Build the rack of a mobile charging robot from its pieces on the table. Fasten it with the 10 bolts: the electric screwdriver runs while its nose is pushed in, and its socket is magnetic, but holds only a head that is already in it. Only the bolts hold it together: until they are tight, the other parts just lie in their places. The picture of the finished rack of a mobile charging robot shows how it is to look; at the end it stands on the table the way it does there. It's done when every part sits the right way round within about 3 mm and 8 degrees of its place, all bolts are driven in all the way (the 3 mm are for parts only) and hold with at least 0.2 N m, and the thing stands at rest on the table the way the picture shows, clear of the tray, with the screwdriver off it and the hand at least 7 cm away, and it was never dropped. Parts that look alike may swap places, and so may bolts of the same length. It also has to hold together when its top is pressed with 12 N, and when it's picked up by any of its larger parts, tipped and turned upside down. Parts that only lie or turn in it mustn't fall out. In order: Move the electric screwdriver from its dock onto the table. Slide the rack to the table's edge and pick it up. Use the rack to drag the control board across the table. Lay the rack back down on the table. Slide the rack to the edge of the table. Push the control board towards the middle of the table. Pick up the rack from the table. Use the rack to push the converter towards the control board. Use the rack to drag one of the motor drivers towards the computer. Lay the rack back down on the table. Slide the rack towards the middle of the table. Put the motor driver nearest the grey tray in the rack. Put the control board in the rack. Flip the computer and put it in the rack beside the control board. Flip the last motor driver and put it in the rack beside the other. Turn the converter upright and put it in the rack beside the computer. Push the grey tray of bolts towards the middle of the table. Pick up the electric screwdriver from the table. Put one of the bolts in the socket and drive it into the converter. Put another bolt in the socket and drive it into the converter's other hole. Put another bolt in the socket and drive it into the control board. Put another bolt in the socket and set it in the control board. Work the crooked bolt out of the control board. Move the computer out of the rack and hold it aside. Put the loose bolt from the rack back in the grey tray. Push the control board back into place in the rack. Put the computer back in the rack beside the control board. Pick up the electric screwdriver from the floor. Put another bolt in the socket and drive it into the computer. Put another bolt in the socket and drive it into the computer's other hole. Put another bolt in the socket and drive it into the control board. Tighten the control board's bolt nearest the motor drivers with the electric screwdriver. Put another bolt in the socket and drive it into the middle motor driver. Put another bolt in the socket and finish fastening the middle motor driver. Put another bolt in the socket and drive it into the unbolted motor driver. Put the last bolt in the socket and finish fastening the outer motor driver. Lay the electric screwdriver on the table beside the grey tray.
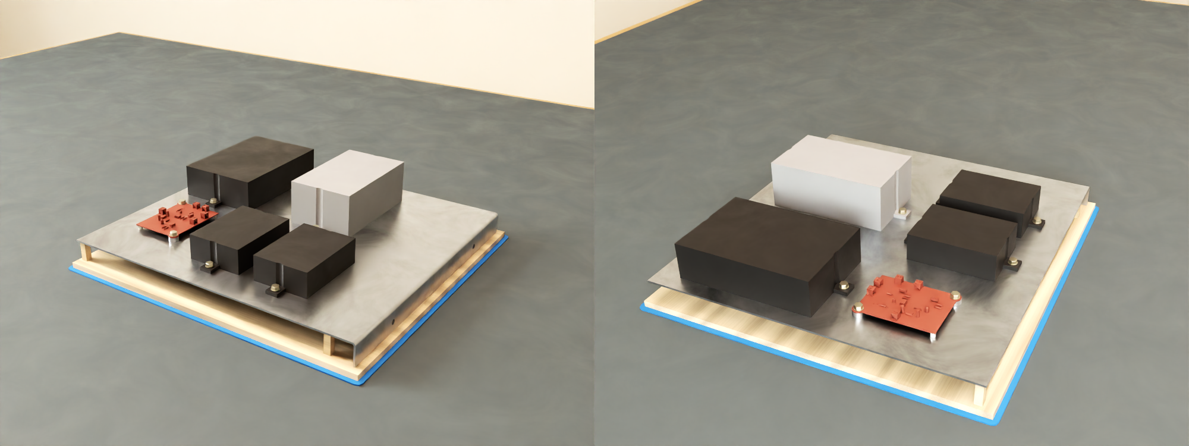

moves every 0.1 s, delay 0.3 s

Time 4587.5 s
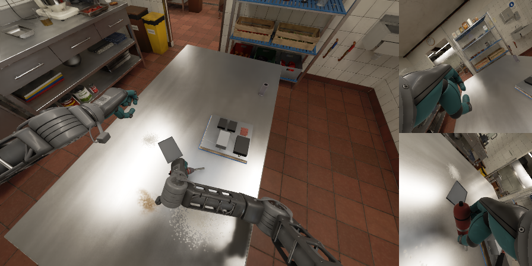C558 R482660297530594513463499593029t515523624i523567625m507567625r490543556e564635250 L440591337517586547471550419004t518467607i518439608m506457574r490460566e361570229 E500558

hold
hold
hold
hold
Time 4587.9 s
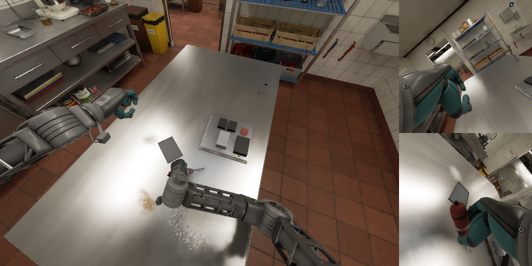C558 R481661296527596511462500593030t515522624i523567625m507567625r490543556e564636249 L440591337517586547471550419004t518467607i518439608m506457574r490460566e361570230 E500558

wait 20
Rm499492497
hold
hold
Rt501512498
hold
hold
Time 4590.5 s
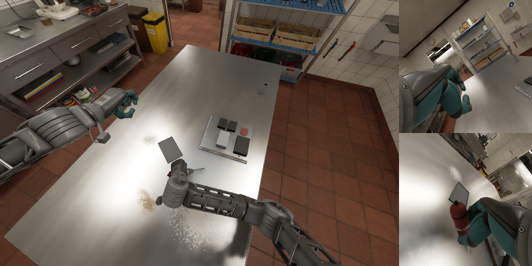C558 R481661296527596511462499593030t515522624i523567625m506567625r490543556e564636249 L440591337517586547471550419004t518467607i518439608m506457574r490460566e361570230 E500558

Rm500493498
hold
hold
hold
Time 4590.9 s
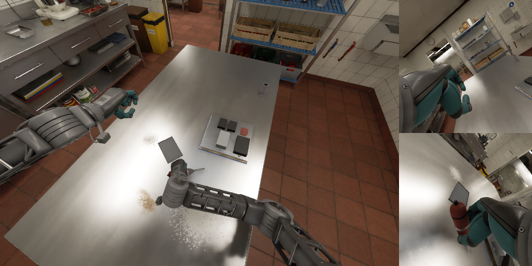C558 R481661296527596511462499593030t516522624i523567625m506567625r490543556e564636249 L440591337517586547471550419004t518467607i518439608m506457574r490460566e361570230 E500558

hold
hold
hold
Rt500512497
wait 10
R500500500t499512498
R498504500499500504500
R497509499497500507500
R497511498496500509500i500497499
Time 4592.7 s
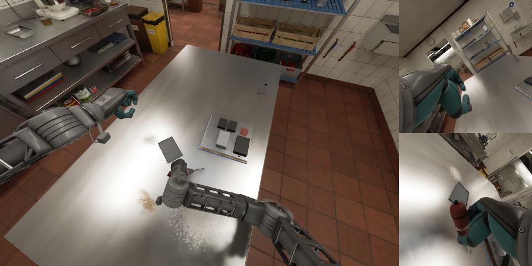C558 R481661296527596511462499593030t516523624i523567625m506567625r490543556e564636249 L440591337517586547471550419004t518467607i518439608m506457574r490460566e361570230 E500558

R497512498496500509500t500512497
R497512499496500510500
R498512500496500510500t501512497
R499510500496500510500
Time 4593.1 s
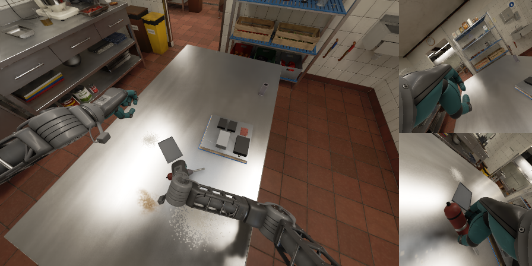C558 R479665295517598508462500593030t514522624i524568625m506567625r490543556e566637246 L440591337517586547471550419004t518467607i518439608m506457574r490460566e361570230 E500558

R500508500497500509500i500495499e511502494
R499505500499500504500
R499503500501500499500
R498501500502500496500
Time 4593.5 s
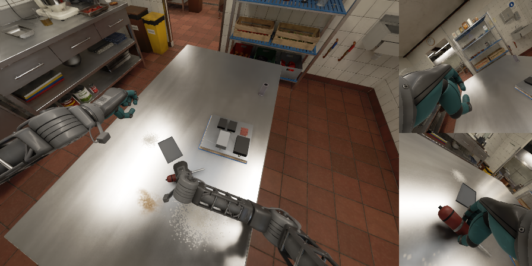C558 R478670295504600502462500593030t514522624i524568625m507567625r490543556e570639242 L440591337517586547471550419004t518467607i518439608m506457574r490460566e361570229 E500558

R498500499502500495500
R498500499502500494500t502512497
R498500500502500495500
hold
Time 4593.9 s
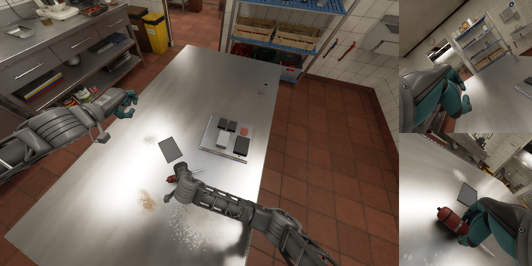C558 R478672295506600503462499593030t515522624i525568625m507567625r490543556e571639242 L440591337517586547471550419004t518467607i518439608m506457574r490460566e361570230 E500558

R500499500500500499500
R500499500500500499500t501512498
R500499500
hold
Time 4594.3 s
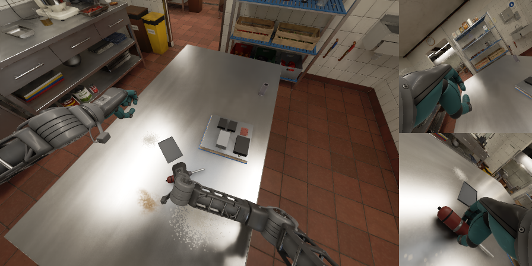C558 R478672295511599505462499593030t515522624i525568625m507567625r490543556e568639243 L440591337517586547471550419004t518467607i518439608m506457574r490460566e361570230 E500558

hold
hold
hold
R500500500
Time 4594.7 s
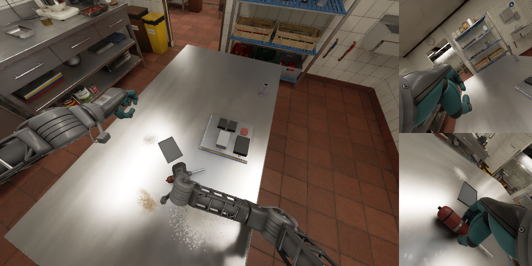C558 R478672295512599505462500593030t515522624i525568625m507567625r490543556e568639243 L440591337517586547471550419004t518467607i518439608m506457574r490460566e361570230 E500558

R500502500
hold
R501503500
R501498500
R501498500m499493498
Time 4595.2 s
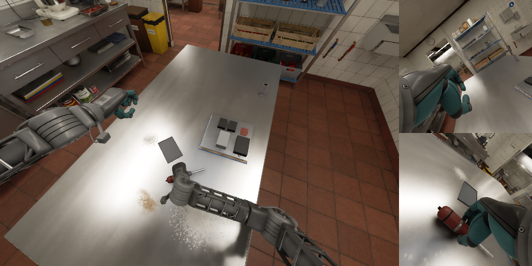C558 R477672295512599505462499593030t515522624i525568625m507567625r490543556e568639243 L440591337517586547471550419004t518467607i518439608m506457574r490460566e361570230 E500558

hold
hold
hold
hold
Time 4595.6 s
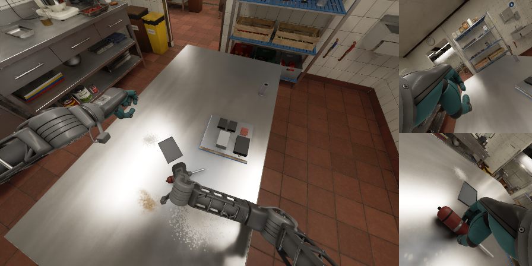C558 R478672295512599505462500593030t516522624i525568625m506567625r490543556e568639243 L440591337517586547471550419004t518467607i518439608m506457574r490460566e361570229 E500558

hold
Ri499495499
hold
hold
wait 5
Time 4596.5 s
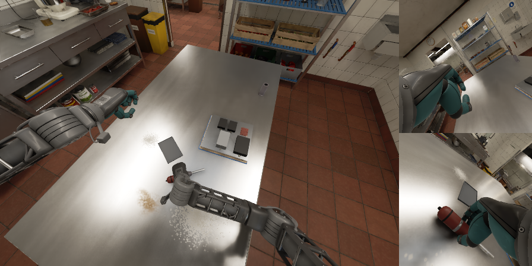C558 R477672295512599505462500593030t516522624i524568625m506567625r490543556e568639243 L440591337517586547471550419004t518467607i518439608m506457574r490460566e361570229 E500558

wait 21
Ri499495499
hold
hold
hold
hold
hold
hold
hold
hold
hold
hold
hold
hold
hold
R501501500t500509498i499496499m500495498
Rt500503500i500499500m500498500
Rt500499500i500501500m500501500
Rt500498500i500502500m500502500
hold
hold
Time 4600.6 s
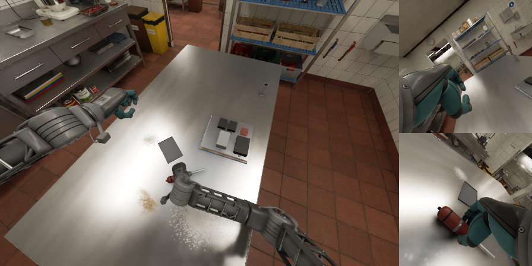C558 R477672295512599505462499593031t516522624i524569625m506567625r490543556e568639243 L440591337517586547471550419004t518467607i518439608m506457574r490460566e361570229 E500558

Rt500499500i500502500m500502500
hold
Rt500498500i500504500m500506500r500499503
Rr500499505
Rr500499505
Rr500499505
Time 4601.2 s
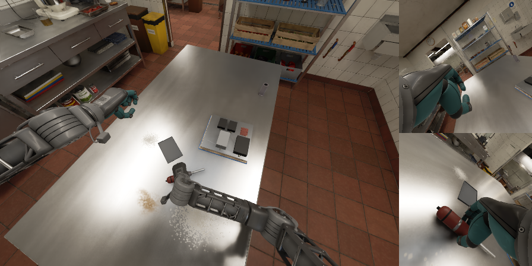C558 R478672295512599505462500593037t516519624i524572626m506570625r490543556e568639243 L440591337517586547471550419004t518467607i518439608m506457574r490460566e361570229 E500558

Rt499495500i500505500m500505500r500499505
Rr500499504
hold
Ri500502500
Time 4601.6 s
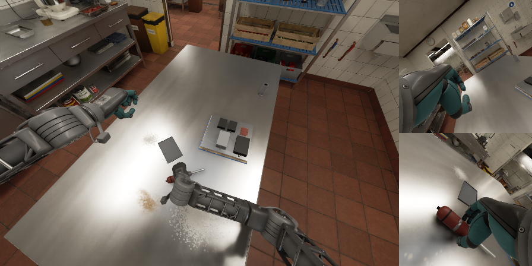C558 R478672295512599505462500593042t516518624i524575626m506575625r490541562e568639243 L440591337517586547471550419004t518467607i518439608m506457574r490460566e361570229 E500558

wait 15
R500499500
R500491500
R500481500
R501472501
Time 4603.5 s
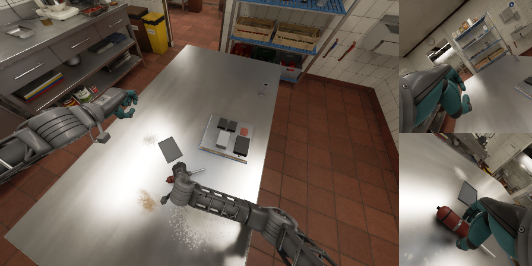C558 R478672295512599505462500593052t515513624i524580626m506580625r490540566e568639243 L440591337517586547471550419004t518467607i518439608m506457574r490460566e361570229 E500558

R502468501m500501500
R507466503501500500500
R513466507502500501500t500499500i500501500m500501500
R523467511503500502500m500501500e518493509
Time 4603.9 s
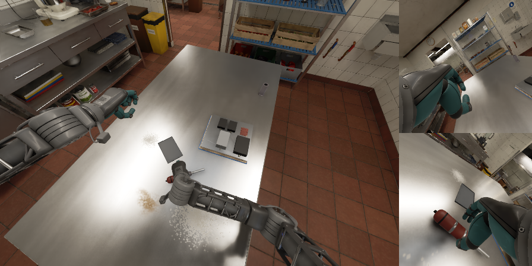C558 R478666295512599505462499593052t515513624i524580626m506580625r490540566e567638244 L440591337517586547471550419004t518467607i518439608m506457574r490460566e361570229 E500558

R532468515505500503500t500498500i500502500m500502500
R538469518506500504500
R540470519506500504500t500498500i500502500
R539470519506500504500m500501500
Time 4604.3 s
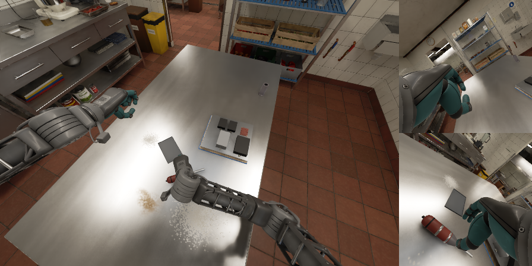C558 R483652297510599508462496593053t515513624i524581626m506581625r490540566e570636248 L440591337517586547471550419004t518467607i518439608m506457574r490460566e361570229 E500558

R539469519506501504500t500498500i500502500m500502500
R539470519506500504500
R540470519506500504500t500498500i500502500m500502500e535485497
R540471519506500504500
